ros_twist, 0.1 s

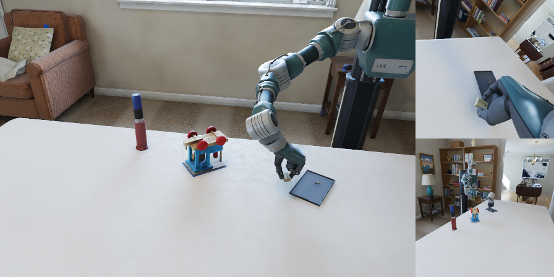R 538 -360 39, -1 0 -100, -30 95 0, 6, tips 16 32 124, 15 61 126, 7 45 63, -10 43 56, -22 42 51. Base. Camera 1397 -486 662, -85 -13 -51, -16 99 1

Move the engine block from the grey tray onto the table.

twist: {linear: {x: -0.043, y: -0.084, z: 0.005}, angular: {x: 0.05, y: -0.05, z: -1.01}}
gripper: {position: 0.000}
thumb: {thumb_x: 0.000, thumb_y: 0.000, thumb_z: 0.000}
index: {index_x: 0.000, index_y: 0.000, index_z: 0.000}
middle: {middle_x: 0.000, middle_y: 0.000, middle_z: 0.000}
ring: {ring_x: 0.000, ring_y: 0.000, ring_z: 0.000}
little: {little_x: 0.000, little_y: 0.000, little_z: 0.000}
cmd_vel: {linear: {x: 0.000, y: 0.000}, angular: {z: 0.00}}
